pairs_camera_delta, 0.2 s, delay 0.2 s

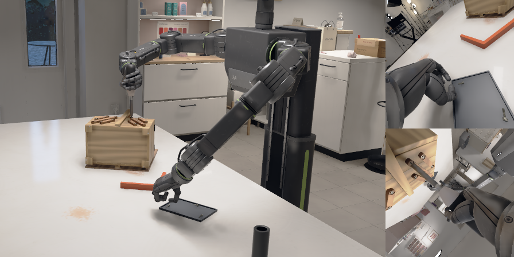R -246 -151 1808, -41 41 -81, 90 30 -31, 0, tips 13 39 102, 16 47 104, 4 28 97, -11 39 103, -24 40 91. L -78 219 1476, 1 88 47, 97 10 -21, 4, tips 14 -28 91, 15 -51 92, 6 -37 62, -8 -34 56, -17 -32 50. Base. Camera 622, 4 -97 -26

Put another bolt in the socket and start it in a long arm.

R: position x=+0 y=+0 z=+0 rotation rx=+0.2 ry=+0.0 rz=-0.1 thumb thumb_x=-2 thumb_y=+12 thumb_z=-5 index index_x=+0 index_y=-9 index_z=-3 middle middle_x=+0 middle_y=+0 middle_z=+0 little little_x=+0 little_y=-1 little_z=+0 | L: position x=+0 y=+0 z=+0 grip=-1 thumb thumb_x=+0 thumb_y=+0 thumb_z=+0 index index_x=+0 index_y=+0 index_z=+0 middle middle_x=+0 middle_y=+0 middle_z=+0 ring ring_x=+0 ring_y=+0 ring_z=+0 little little_x=+0 little_y=+0 little_z=+0 | base forward=+0 left=+0 turn_left=+0.0
